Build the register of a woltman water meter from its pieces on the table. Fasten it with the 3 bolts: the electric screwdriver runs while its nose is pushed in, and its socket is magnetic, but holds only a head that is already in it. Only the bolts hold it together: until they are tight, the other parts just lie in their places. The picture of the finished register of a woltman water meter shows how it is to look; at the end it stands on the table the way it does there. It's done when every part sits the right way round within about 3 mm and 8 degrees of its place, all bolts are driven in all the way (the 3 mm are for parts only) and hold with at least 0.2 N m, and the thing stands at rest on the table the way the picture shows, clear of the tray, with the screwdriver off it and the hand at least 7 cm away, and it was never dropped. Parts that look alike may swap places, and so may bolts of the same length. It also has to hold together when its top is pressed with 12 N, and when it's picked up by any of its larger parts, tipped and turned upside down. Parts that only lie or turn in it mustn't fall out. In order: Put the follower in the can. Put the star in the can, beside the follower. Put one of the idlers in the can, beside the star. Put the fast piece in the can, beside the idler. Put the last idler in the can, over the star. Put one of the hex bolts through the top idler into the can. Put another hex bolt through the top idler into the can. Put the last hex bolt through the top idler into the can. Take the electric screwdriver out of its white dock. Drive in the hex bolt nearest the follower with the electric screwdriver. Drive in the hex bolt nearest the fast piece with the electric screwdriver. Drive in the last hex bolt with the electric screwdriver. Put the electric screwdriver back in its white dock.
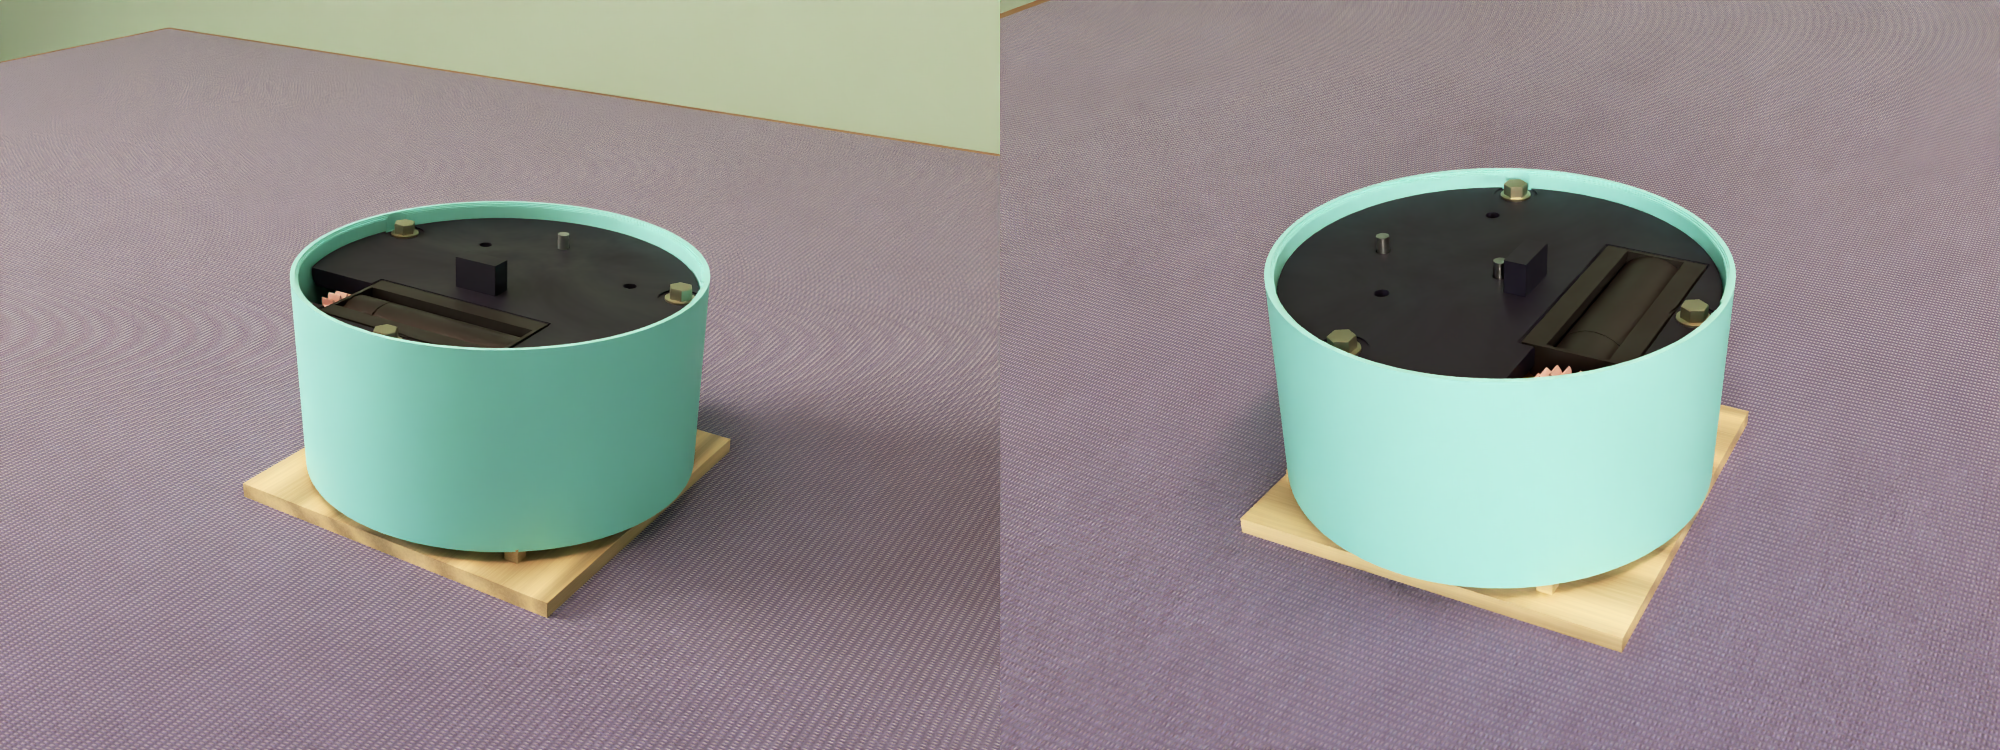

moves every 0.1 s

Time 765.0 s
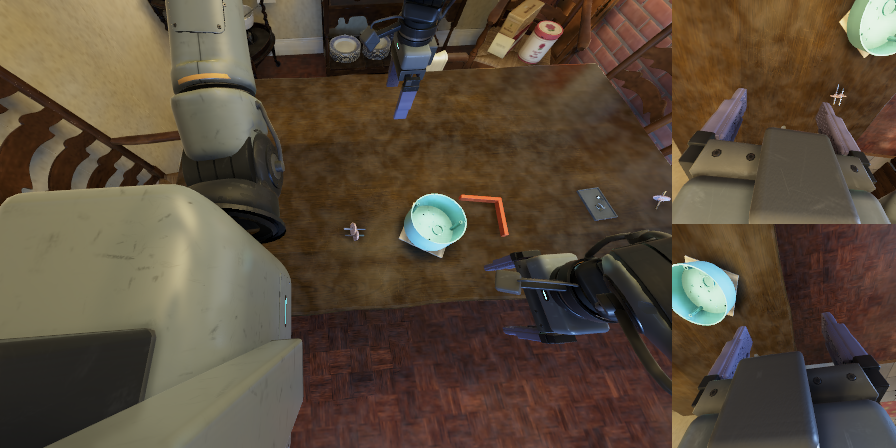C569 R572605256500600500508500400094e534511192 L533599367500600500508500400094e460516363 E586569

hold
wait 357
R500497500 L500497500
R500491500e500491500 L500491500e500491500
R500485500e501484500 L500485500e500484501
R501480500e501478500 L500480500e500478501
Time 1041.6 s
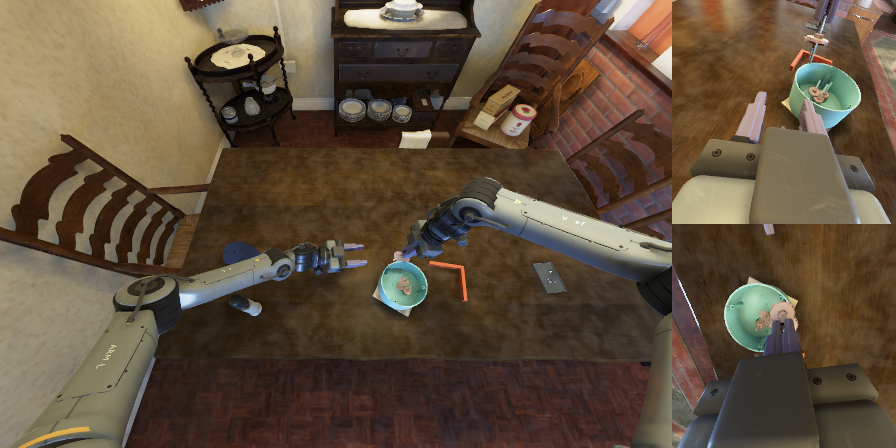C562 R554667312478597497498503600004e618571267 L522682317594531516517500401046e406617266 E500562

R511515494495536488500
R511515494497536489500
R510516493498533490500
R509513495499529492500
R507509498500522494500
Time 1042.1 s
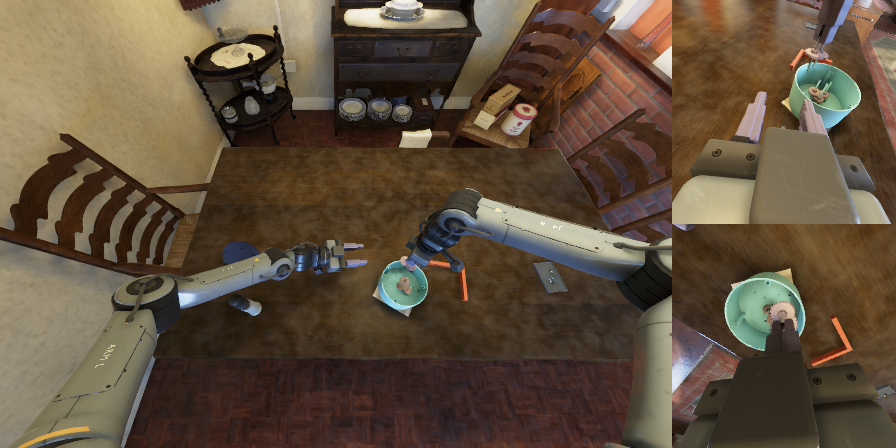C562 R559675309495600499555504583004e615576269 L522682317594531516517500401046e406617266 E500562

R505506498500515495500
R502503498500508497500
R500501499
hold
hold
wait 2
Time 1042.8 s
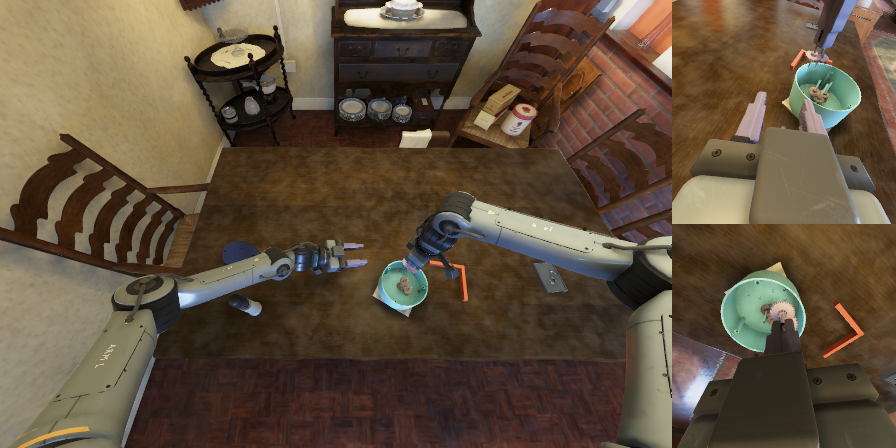C562 R561677309500600500571500571004e614577270 L522682317594531516517500401046e406617266 E500562

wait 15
R500502500
R501507500
R501514500500501501500
R501521499
R500524499
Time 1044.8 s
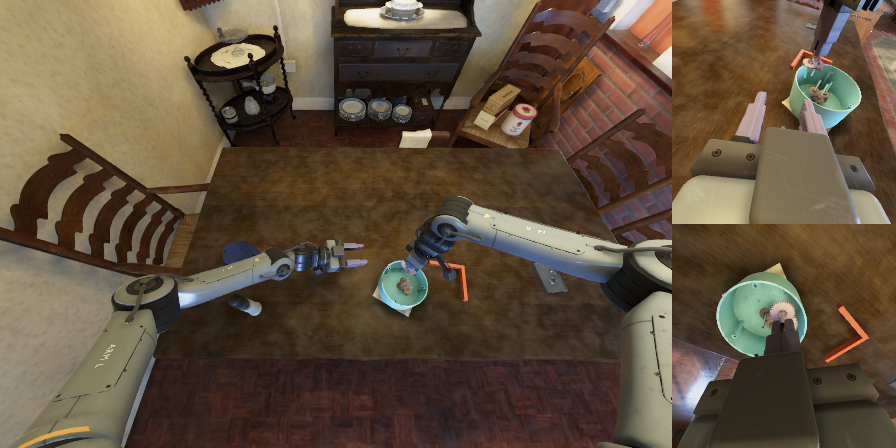C562 R561683308499600499571501570004e613581270 L522682317594531516517500401046e406617266 E500562

R500524499
R500522499
R500520500e495508502
R500517501
R500512501
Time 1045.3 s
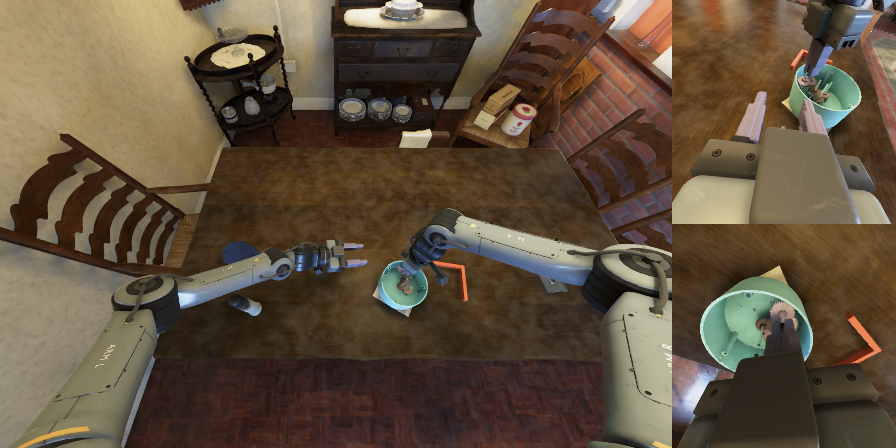C562 R561695308499600500571501570004e610586271 L522682317594531516517500401046e406617266 E500562

R500507500
R499503500
hold
hold
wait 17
R501501501
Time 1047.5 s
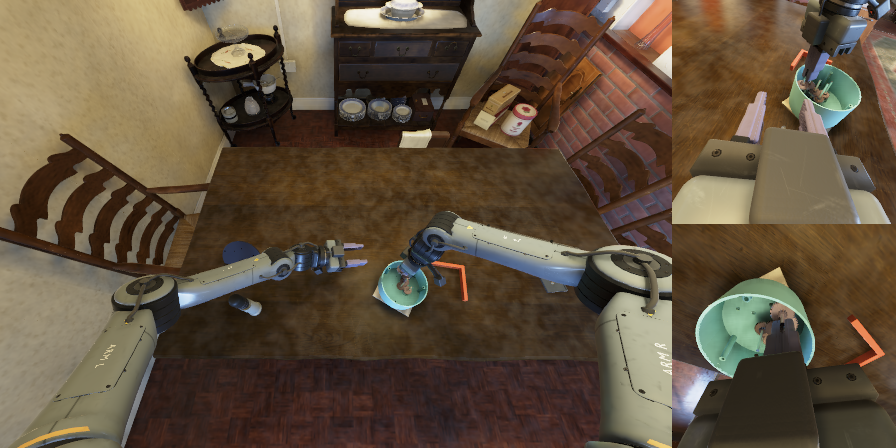C562 R561697308499600500571501570004e610587271 L522682317594531516517500401046e406617266 E500562

R501502501
R501503500501501500500
R501502500501503500500
R501501500500504500500
R501500501500505500500
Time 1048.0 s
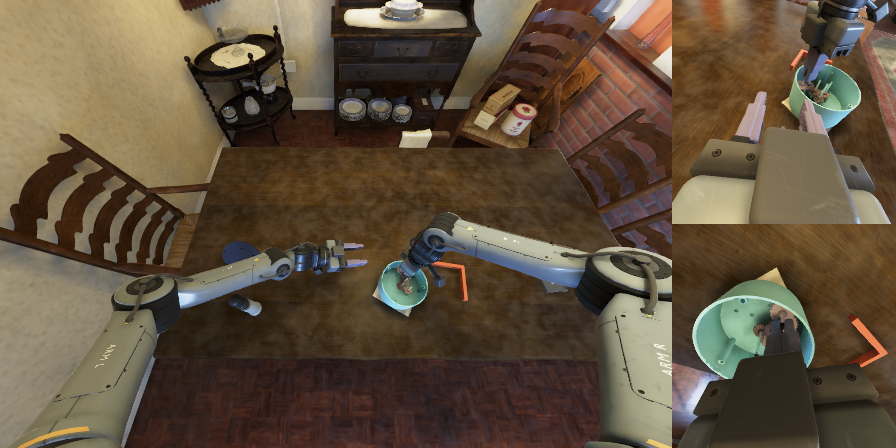C562 R561698309499600500574500568004e610588270 L522682317594531516517500401046e406617266 E500562

R501500500500505500500
R501500499500504500500
R501500499500504500500
hold
hold
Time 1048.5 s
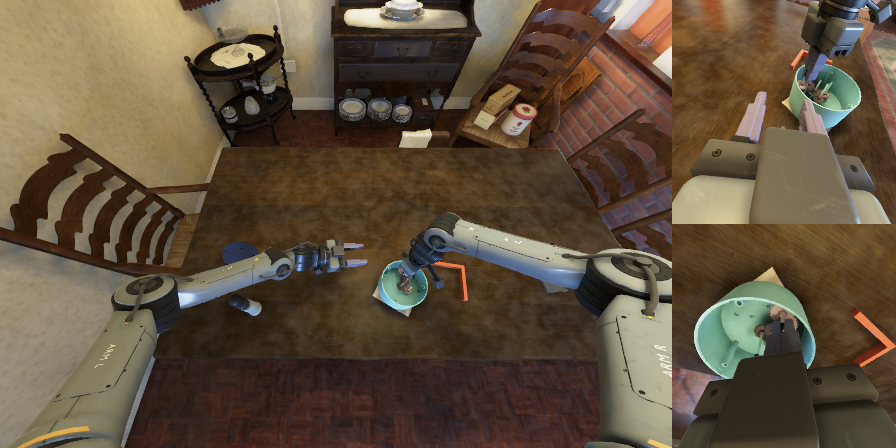C562 R562698308499600500579500562004e611589270 L522682317594531516517500401046e406617266 E500562

hold
hold
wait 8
R500501501
R499502501
R499502500
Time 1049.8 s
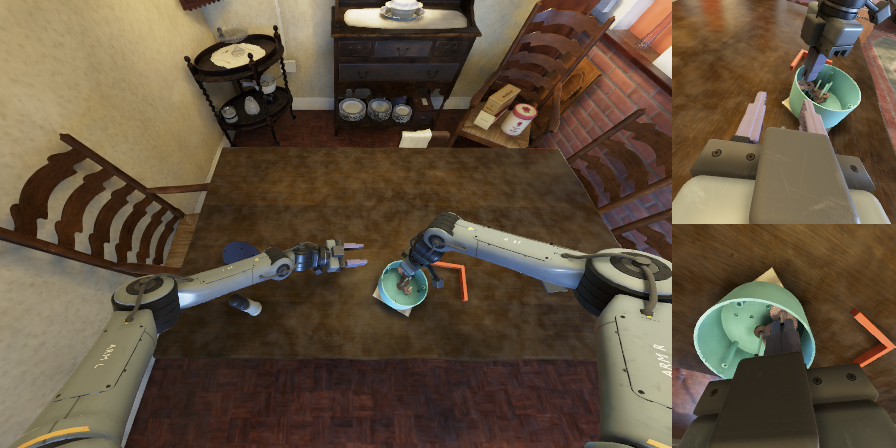C562 R562698309499600500579500562004e610589270 L522682317594531516517500401046e406617266 E500562

R500502500
R500502500
hold
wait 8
R500501500500500500515
R500501500500500500506
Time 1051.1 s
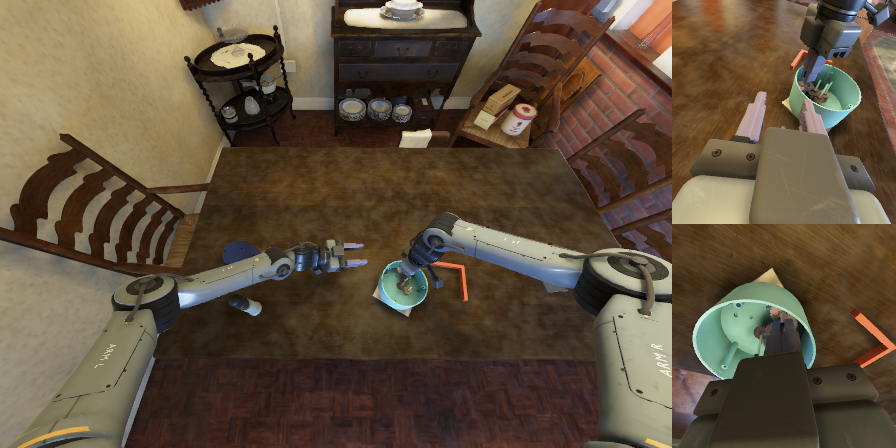C562 R562699309500600500579500562004e610589270 L522682317594531516517500401046e406617266 E500562

hold
hold
hold
hold
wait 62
R500499500 L499499500501500500504
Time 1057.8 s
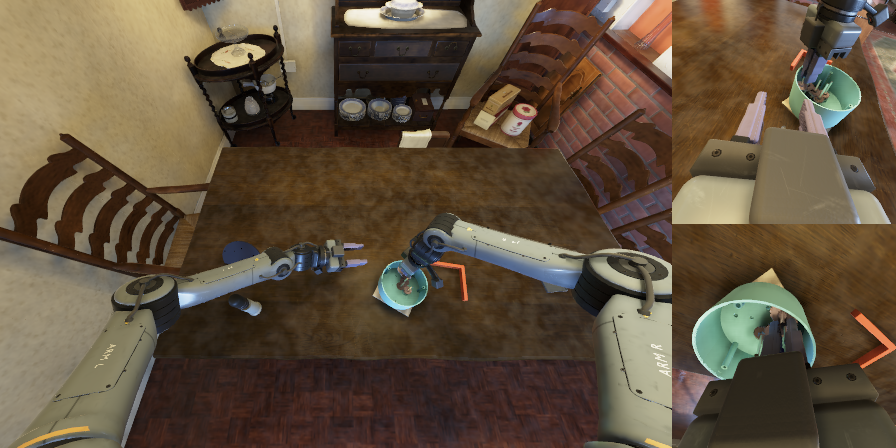C562 R562699309500600500579500562009e610589270 L522682317594531516517500401046e406617266 E500562

R500496500 L494497500503501502500
R500491500 L486495500506501505500
R500484501 L477492500511502509500
R500478501 L468489498515503513500
R500472500e507483499 L460485498519505515500
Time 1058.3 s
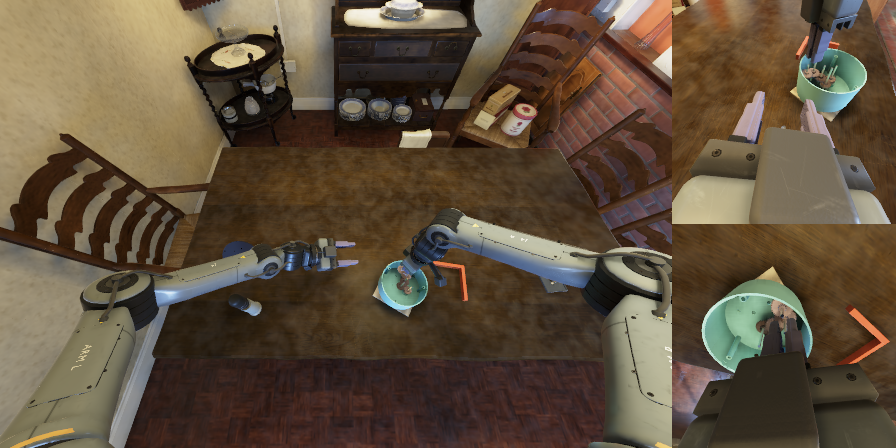C562 R562692309500600500579500562009e612586269 L512679317589541519513518403050e396609267 E500562

R500468500 L454484497520507518500e465461497
R500469500 L453483498520508519500
R500473500 L454482499520509520500
R500480499 L453483498519510520500e473462490
R500486501 L452483498518511520500
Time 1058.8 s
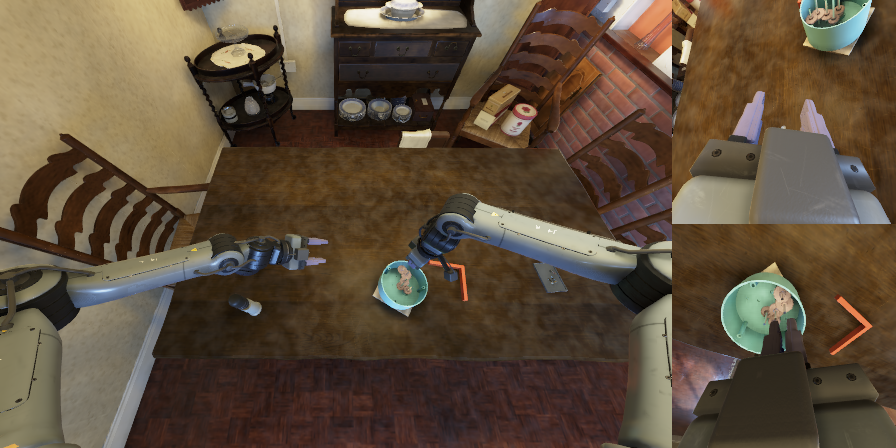C562 R562677309499600501579500562009e615578268 L486669316574562526485554417050e379588262 E500562

R500493500 L452485497517512521500
R500498500 L453489496516513521500
L455496496515513521500e485476486
L456504497513514521500
L455514498512515522500
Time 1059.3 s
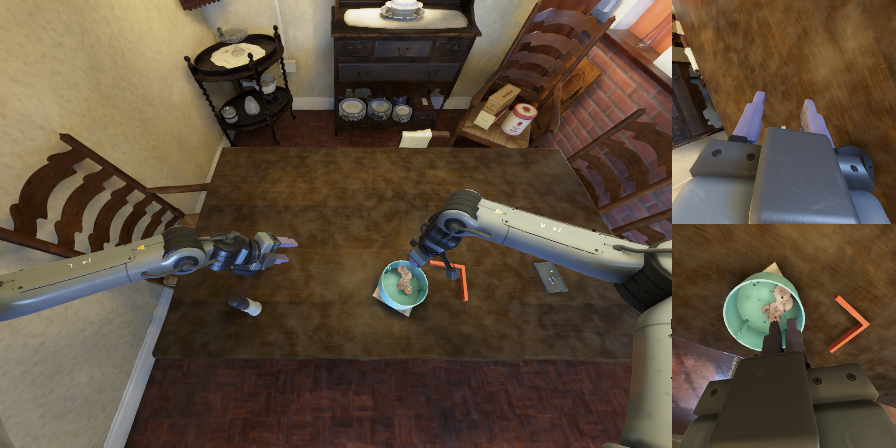C562 R562675309500600500579500562009e616577268 L463664314555577532448562441050e368574254 E500562

L454522498511515522500
L454525498510515522500
L454526498509516522500
L455526497507516521500
L455526496506517522500e497506494
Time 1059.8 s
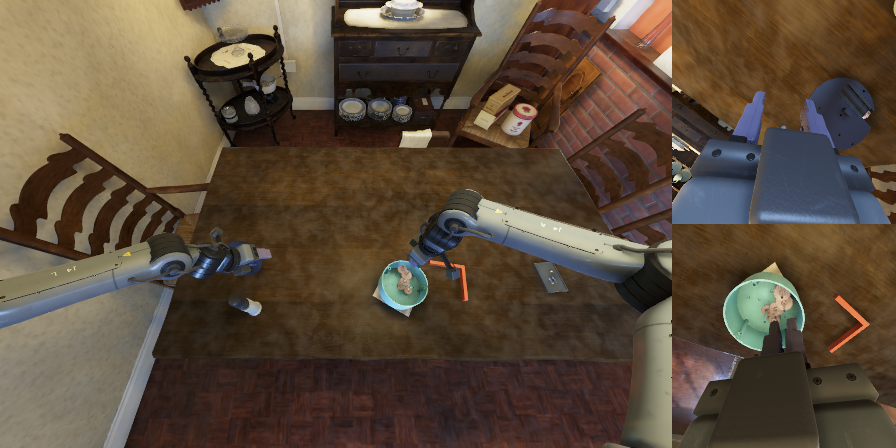C562 R562675309500600500579500562009e616577268 L435678312528589535410537476050e366573250 E500562

L455525497505517522500e496511493
Re500500500 L456524497504516521500
R500500499 L461520498503515519500e500505498
L468516500502513516500
L477514497500509512500e499510496
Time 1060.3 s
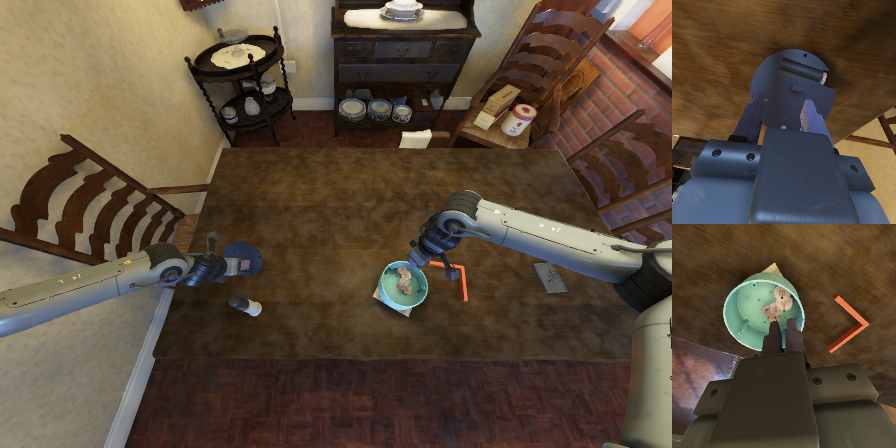C562 R562676309500600500579500562009e615577268 L412690311504593536400502507050e365577247 E500562

L485508498500505507500
L493504499500502503500
hold
hold
hold
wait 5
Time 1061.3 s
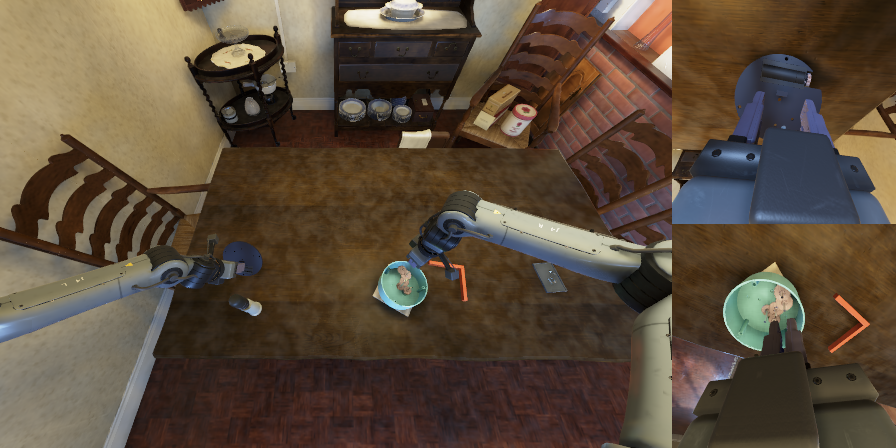C562 R562676309500600500579500562009e615577268 L409693310500593536401496512050e364580246 E500562

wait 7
L500500500500500501484
L500504502
L501508504
L501514506501501499500
L500518508
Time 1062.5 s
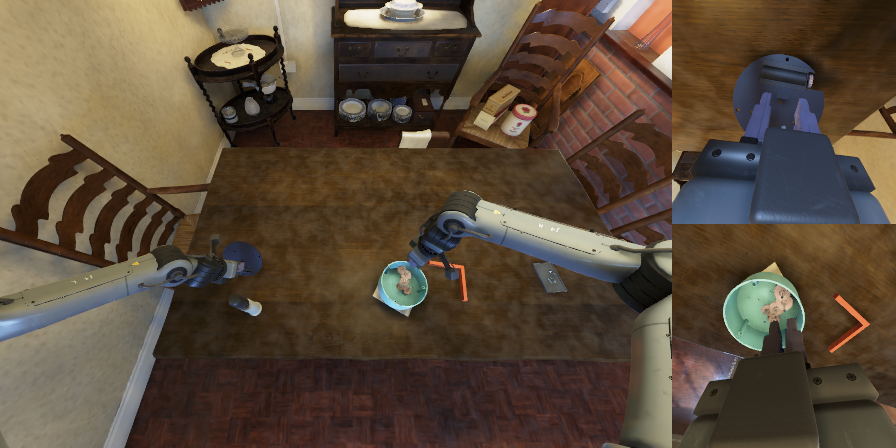C562 R562676309500600500579500562009e615577268 L409695312500593536401495512034e366581248 E500562

L501519508500501500500
L501516507
L500511504
L500506502
L500502502
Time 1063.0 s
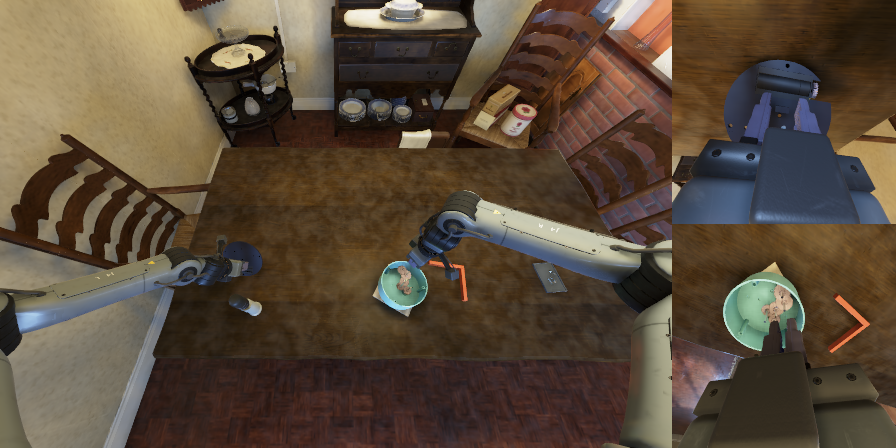C562 R562676309500600500579500562009e615577268 L409704315500593536401495513034e369586252 E500562

hold
hold
L500500500500500500466
hold
hold
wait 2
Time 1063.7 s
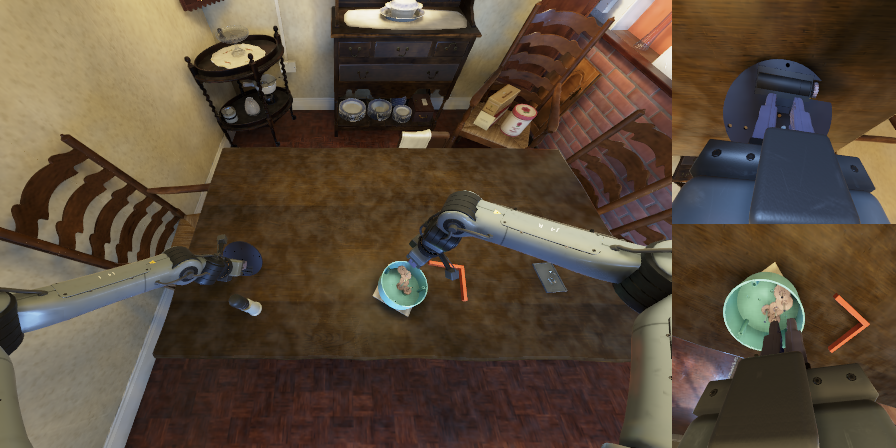C562 R562676309500600500579500562009e615577268 L409704316500593536401495513018e369586253 E500562

hold
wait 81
L500497500
L500493500
L500486501
L500481500
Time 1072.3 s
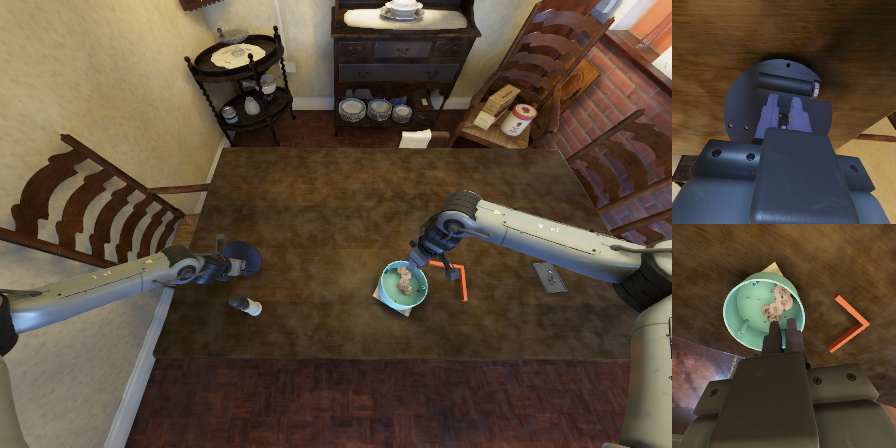C562 R562676309500600500579500562009e615577268 L409701315500593536401495513018e368584252 E500562

L500480500
L500480501
L501484501
L500488501
L500494500
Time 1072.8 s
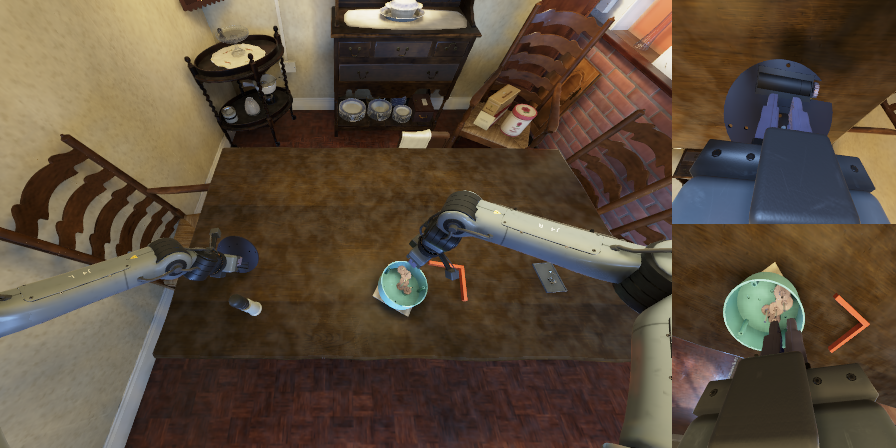C562 R562676309500600500579500562009e615577268 L409692315500593536401495513018e366580249 E500562

hold
hold
hold
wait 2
B500495500
B500485500
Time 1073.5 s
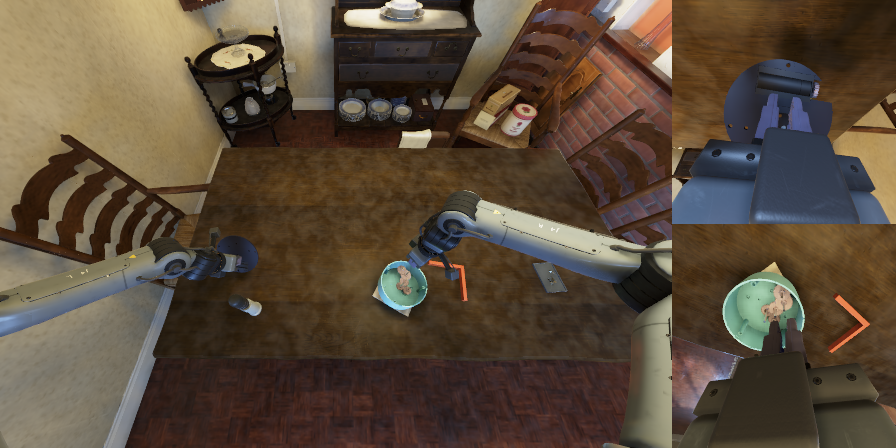C562 R561676309499600500579500562009e615577268 L409692315500593536401495513018e366580249 E500562

B501475500
B501465500
B501456500
B501449500
B501443499
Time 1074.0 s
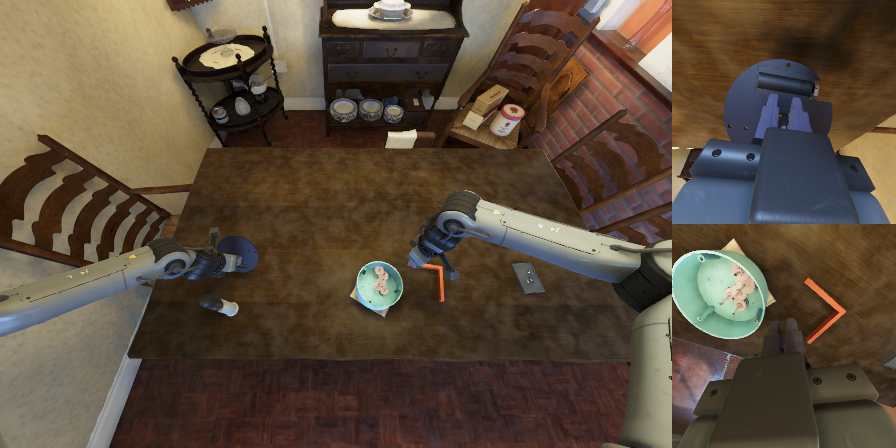C562 R562676309500600500579500562009e612577268 L409692315500593536401495513018e362580249 E500562

B501438499
B501435500
B501434500
B501435500
B501436500
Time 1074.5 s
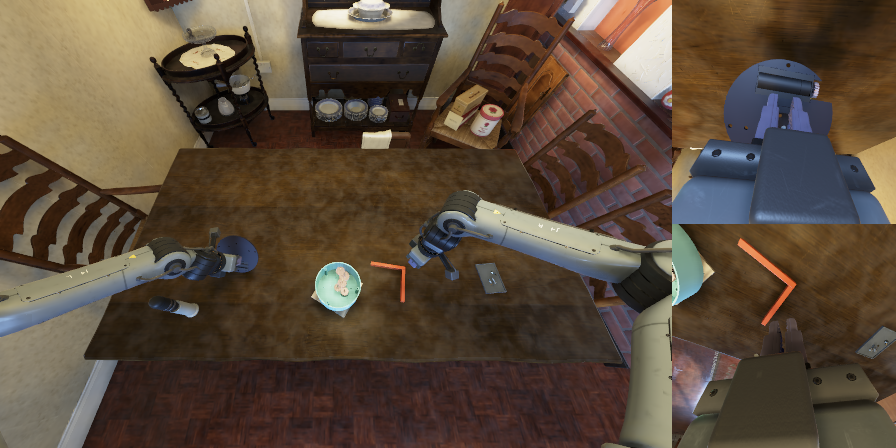C562 R562676309500600500579500562009e612577268 L409692315500593536401495513018e362580249 E500562

B501439499
B501444499
B501451500
B501459500
B501468500
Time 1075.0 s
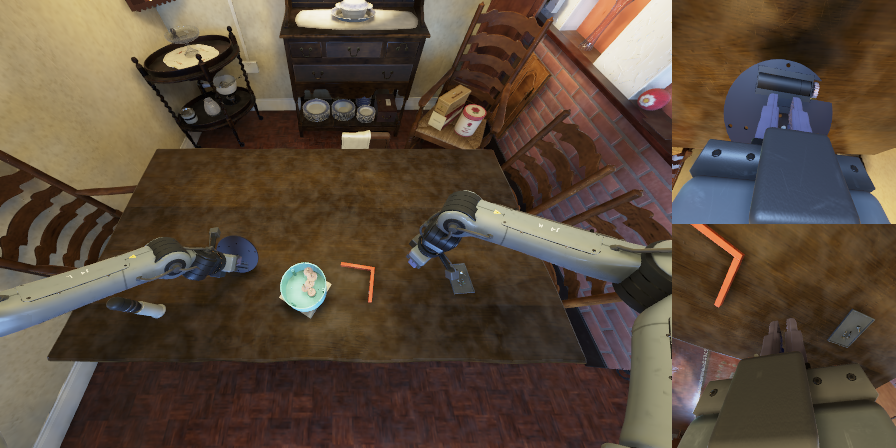C562 R562676309500600500579500562009e613577268 L409692315500593536401495513018e364580249 E500562

B501477500
B500487500
hold
hold
hold
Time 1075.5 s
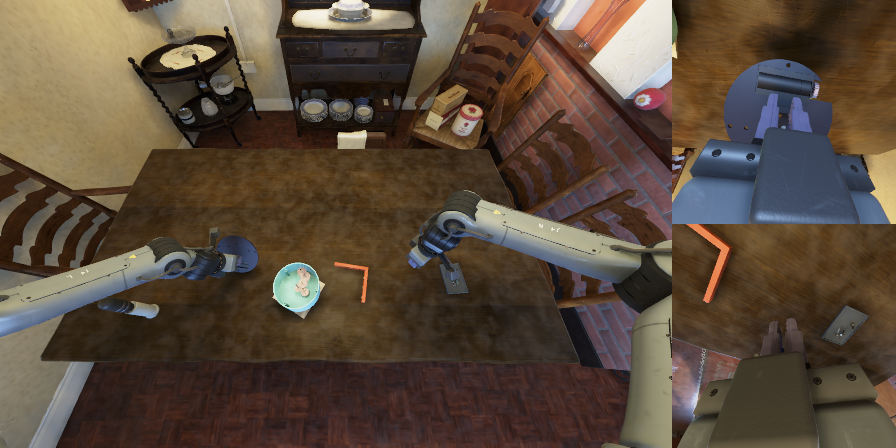C562 R562676309499600500579500562009e615577268 L409692315500593536401495513018e366580249 E500562

hold
hold
hold
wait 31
R498500499500500501540 L501498499
R492499497501498502540 L505494497498501501500
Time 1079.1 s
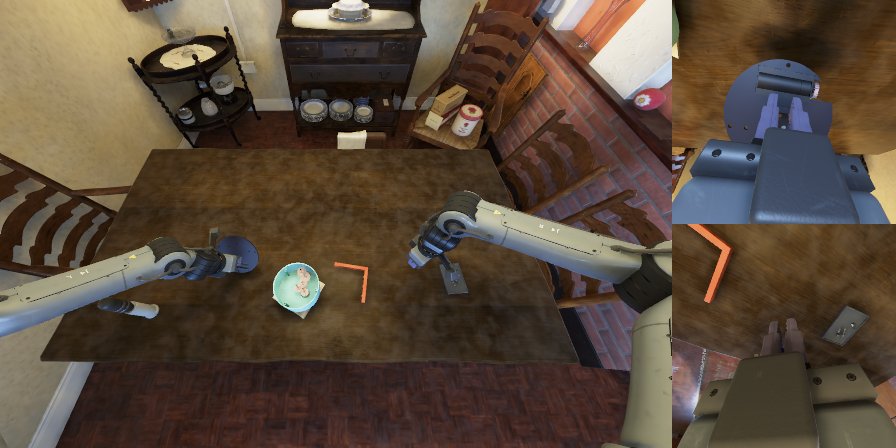C562 R561676308499600500578501562009e615577268 L409691315500593536401495513018e366580249 E500562

R485497494501496504540 L511490495495502503500
R475495491502493507540 L518484493492503504500
R466494488503491510540 L524479490489504505500
R457493484504489513540 L531473487486506506500
R453491482506488514540e504504496 L535470484484507507500
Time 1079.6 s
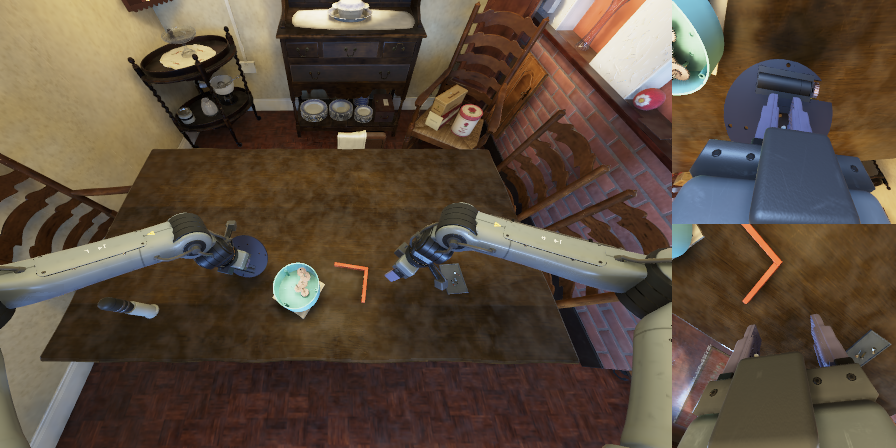C562 R543673301481598505566510575075e617579266 L422680310494598517403490523018e373575259 E500562

R451490482507488514500 L536471483483507508500e538484539
R449490482507487514500 L537475482482507507500e544482539
R448491484507487514500 L539480481481507506500e552477538
R448492483508488514500e496515501 L541487479480507506500e561475537
R449490482509489514500 L542494480479508505500e569478532
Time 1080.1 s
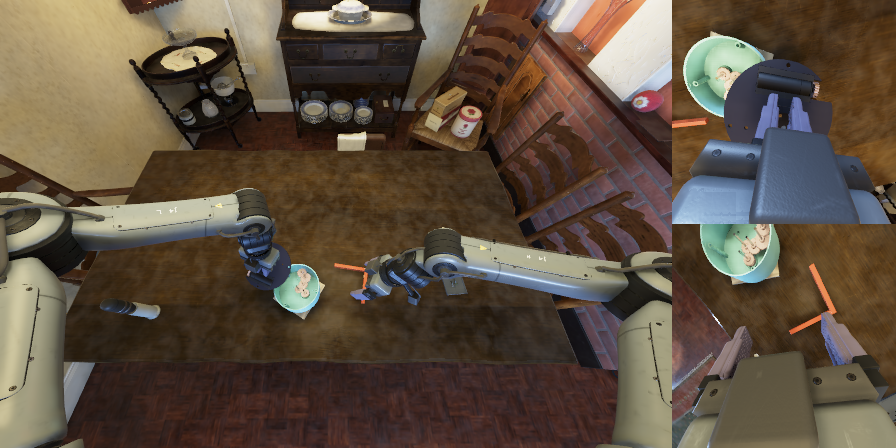C562 R515668292455588510543512589094e616583267 L444671299482597483409490540018e398565279 E500562

R452490480509489514500 L540498480478508505500e570487525
R458488485509491512500 L536498485481507504500
R465492487507493510500 L531501488485505502500e553503511
R475495491505494507500 L523502490489503501500e541500506
R485497496503497504500 L515501494493502501500
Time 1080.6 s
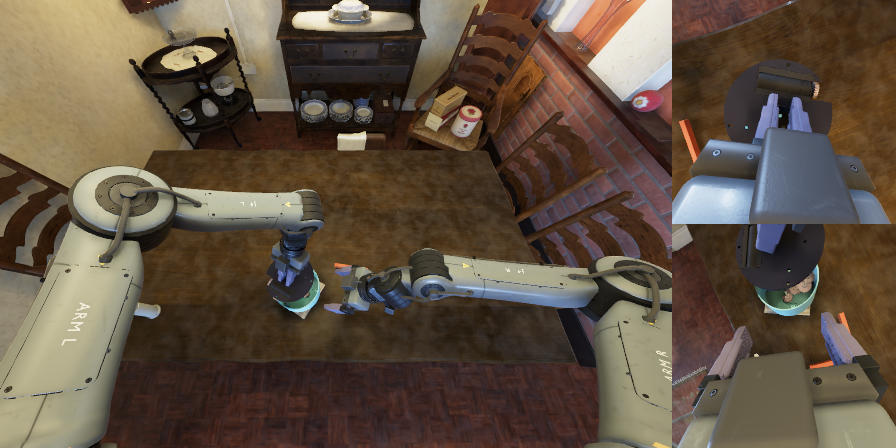C562 R496665284438577513528506596094e612592268 L461673292474587458414499551018e429565288 E500562

R494500497501499502500 L506501496
R498500499 L502499499499501500500
hold
L500499501
hold
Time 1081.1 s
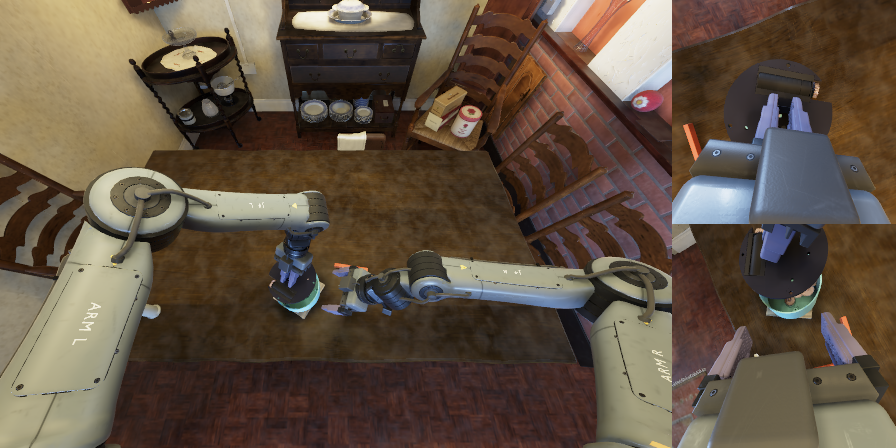C562 R495665284437576513528506596094e611593268 L461673291473586457414499552018e432565289 E500562

hold
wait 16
L500501500
L499506500
L498513501500499499500
L498520501
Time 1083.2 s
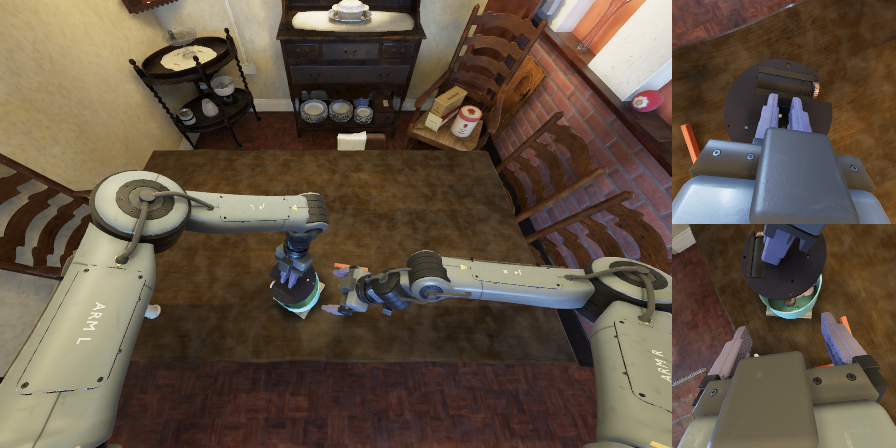C562 R495665284437576513528506596094e611593268 L461676292474586457414500551018e432568289 E500562

L498525500
L500526499
L500524500
L499521501502500499500
L500516501503500498500
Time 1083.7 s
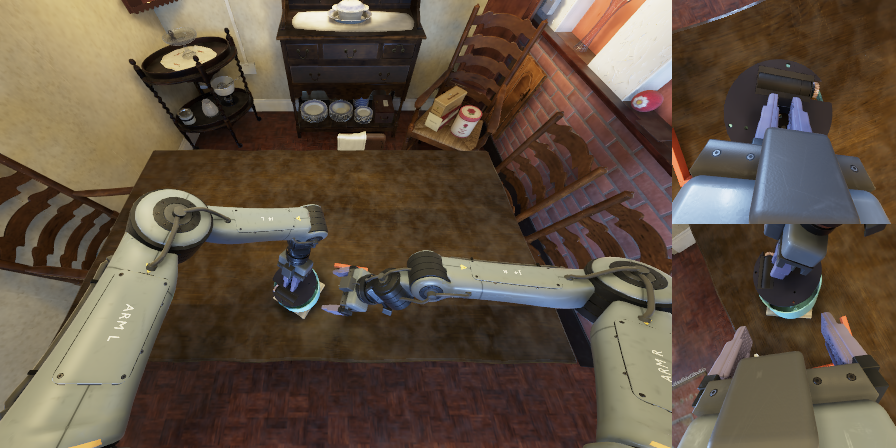C562 R495665284437576513528506596094e611593268 L461689292475587457414500551018e435577288 E500562

L500510500
L501506500501500499500
hold
hold
hold
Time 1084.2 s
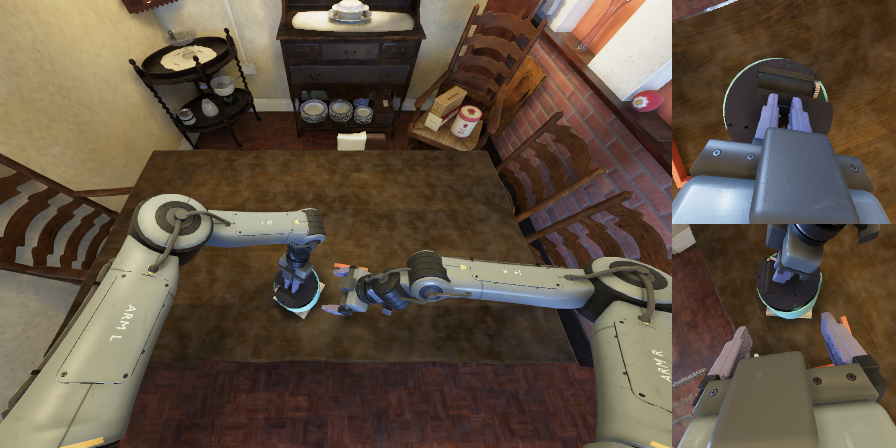C562 R495665284437576513528506596094e611593268 L461693292476588459414501551018e434579288 E500562

hold
hold
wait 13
L499500500501499499500
L500502500503499498500
L500503500503500498500
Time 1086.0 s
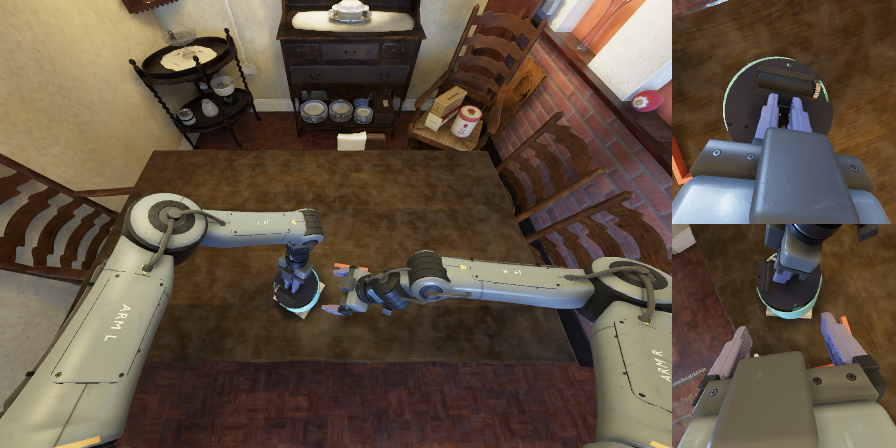C562 R495665284437576513528506596094e611593268 L461693292478589461413501550018e432579288 E500562

L500504499501500498500
L500504499
L500504499
L499503499
L499502500
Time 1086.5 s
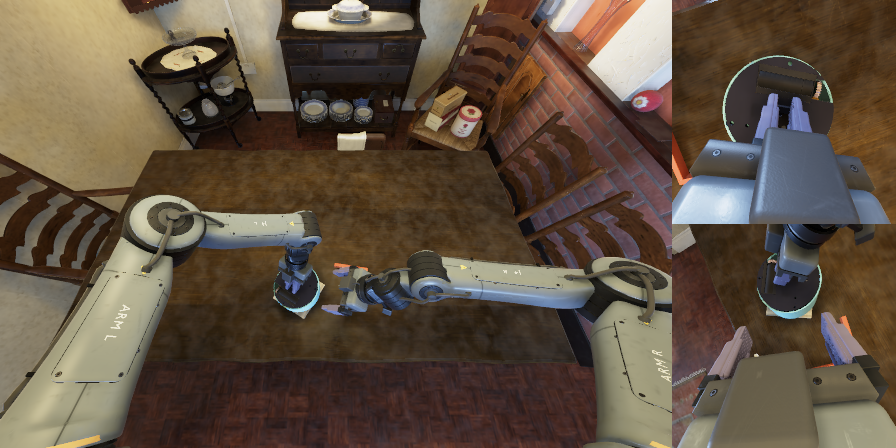C562 R495665284437576513528506596094e611593268 L461695291480590462414502550018e431580288 E500562

L499502500499500501500
L499503500498500501500
L499503501498500501500
L499502501498500502500
L498501500498500502500
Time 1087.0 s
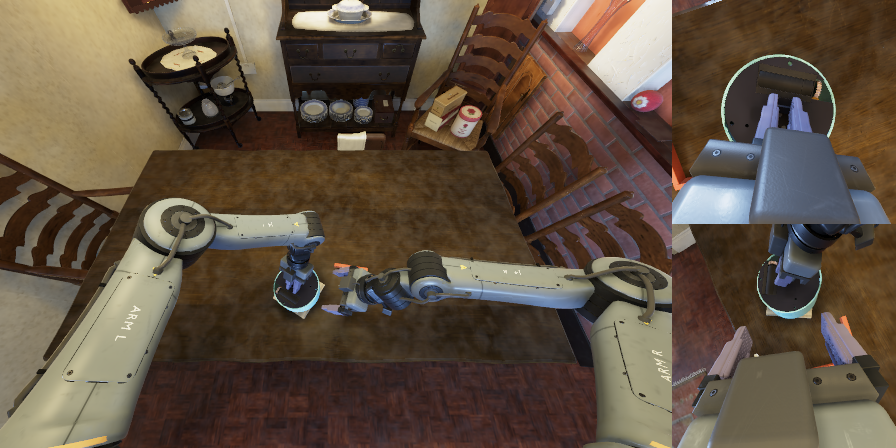C562 R495665284437576513528506596094e611593268 L461696291478589459414502550018e434581288 E500562

L498502500
L498503500
L499503500
hold
hold
L498501500
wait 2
L498501499
hold
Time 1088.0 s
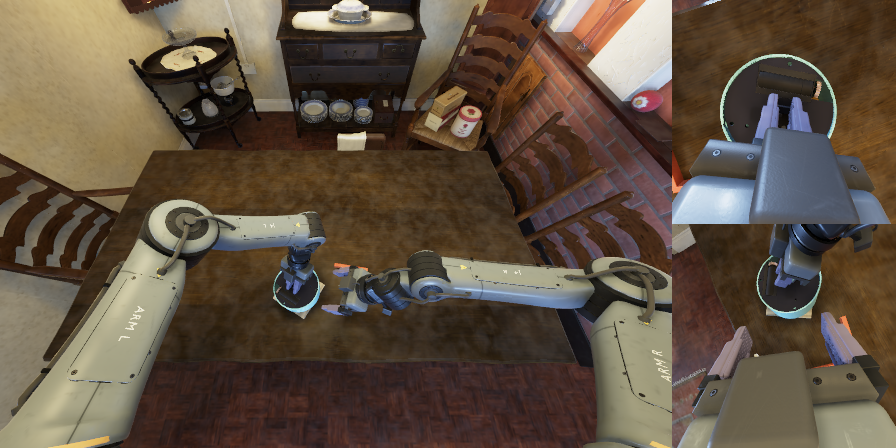C562 R495665284437576513528506596094e611593268 L461697291478588459414502550018e435582288 E500562

L499502500
L498503500
hold
L499499500
hold
hold
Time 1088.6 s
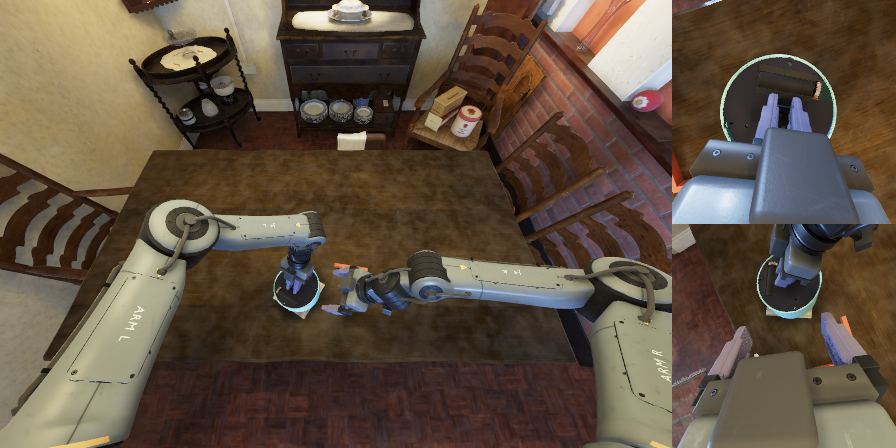C562 R495665284437576513528506596094e611593268 L461697291477588458414502550018e435582288 E500562

hold
hold
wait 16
L499499500501500499500
L499499500502500499500
L499499501502500498500
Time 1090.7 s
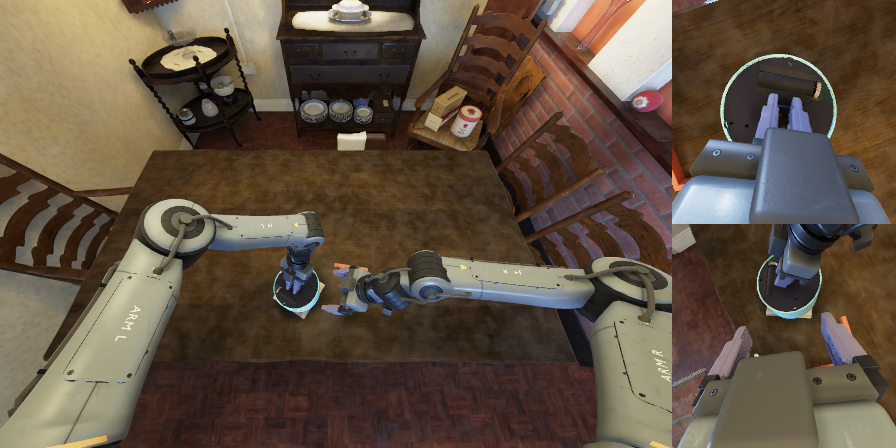C562 R495665284437576513528506596094e611593268 L461697291479589460414502550018e434582288 E500562

L499498501502499498500
L499498501502499498500
L499499501502500499500e491502499
L499500501
L499502500e497506499
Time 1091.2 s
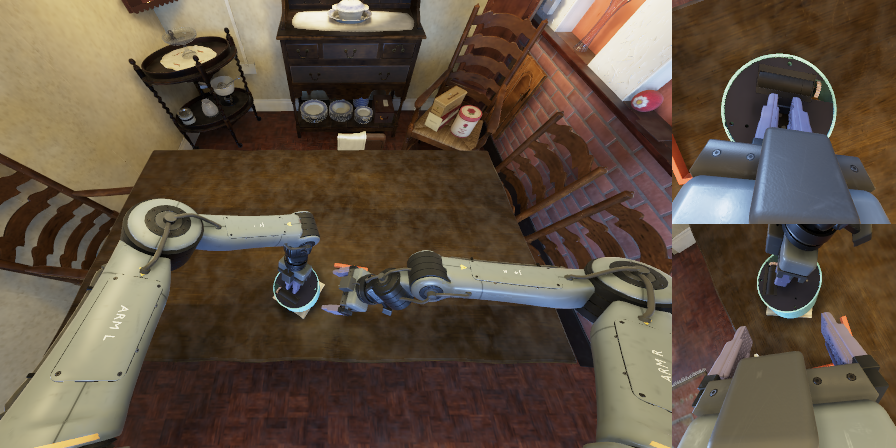C562 R495665284437576513528506596094e611593268 L461696291481591462413503550018e429582288 E500562

hold
L500501501
L499500501
hold
L499500500
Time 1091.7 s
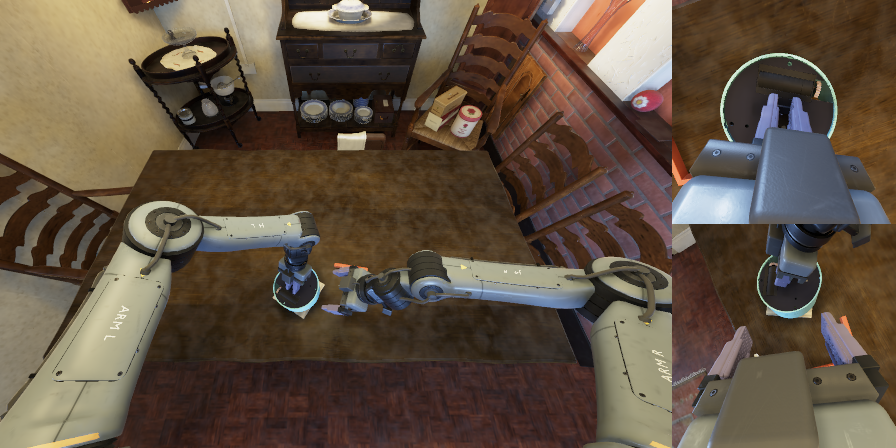C562 R495665284437576513528506596094e611593268 L461697291481591463414503550018e429583287 E500562

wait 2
L500500500
L500501500
hold
L499502500
hold
L500501500
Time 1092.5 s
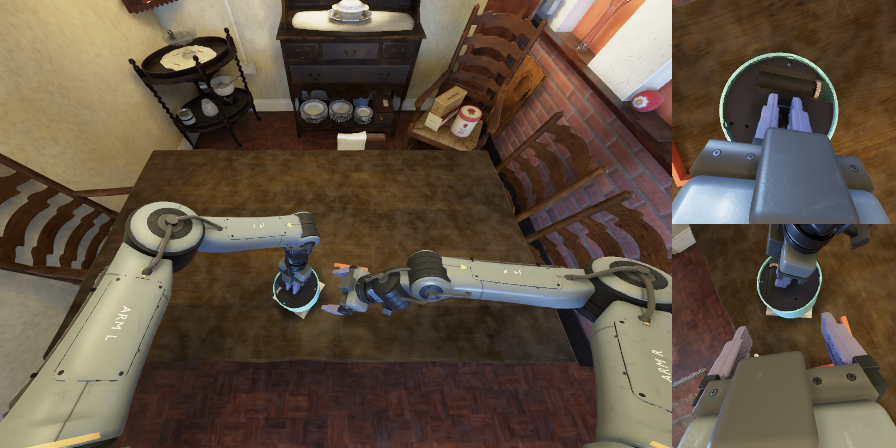C562 R495665284437576513528506596094e611593268 L461698291481591463413503550018e429583287 E500562

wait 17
L499501500500500500515
L499501500500500500512
hold
hold
hold
hold
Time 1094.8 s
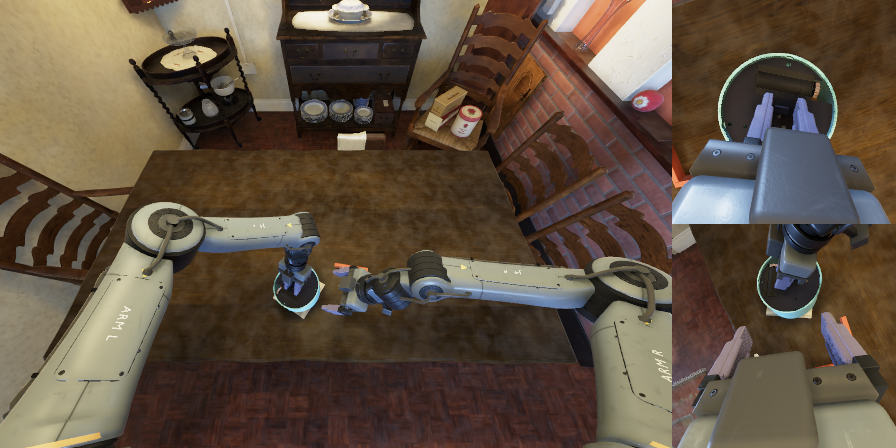C562 R495665284437576513528506596094e611593268 L461698291481591462413503550030e429583287 E500562

L501500500
hold
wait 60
R503501501500500500460 L500499500
R509503502499501499460 L500496500
R517506503497502497460 L500491500
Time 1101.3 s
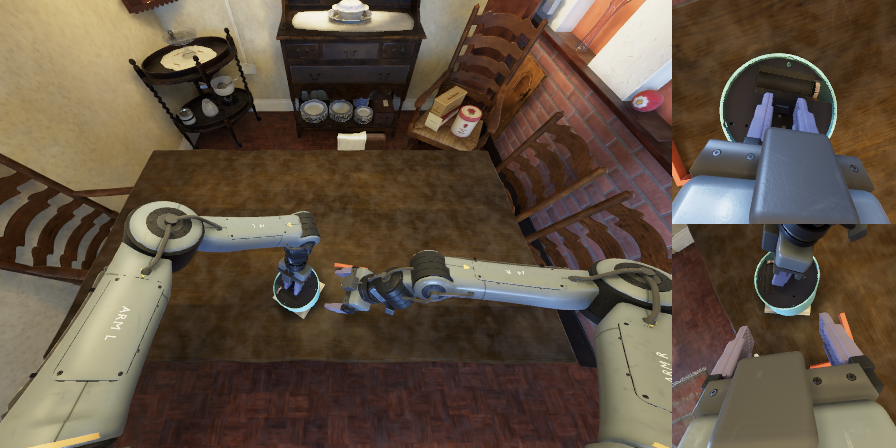C562 R498666285438577513529507596081e613592267 L461697291481591462413503550030e429583287 E500562

R526510505496503496460 L500486500
R536514508496504494460 L500480501
R545516509495504493500e517490487 L500475500
R549517511494505492500 L499473500
R550519511494506492500 L500475501
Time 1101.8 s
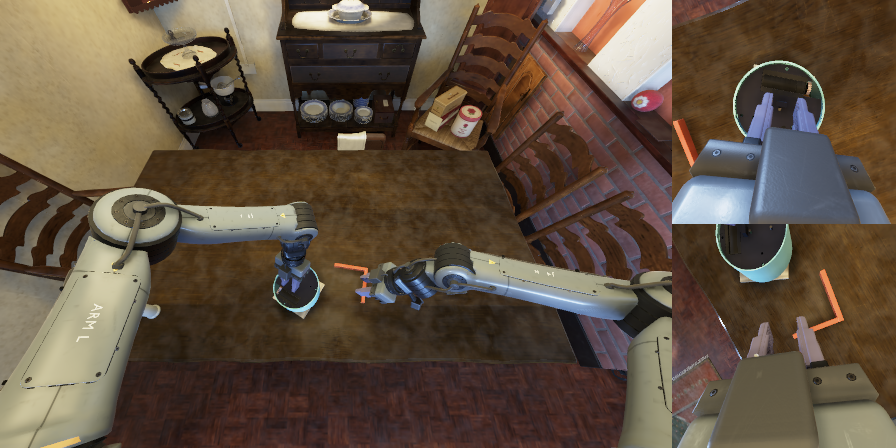C562 R520674290449586510538512592034e621588260 L461684292481591463413503550030e425575288 E500562

R550521509494506492500 L499478500
R550521509494505492500e510493490 L501484499
R549519510495505492500 L501490500
R550518511495506491500 L500496501
R550518510495506491500
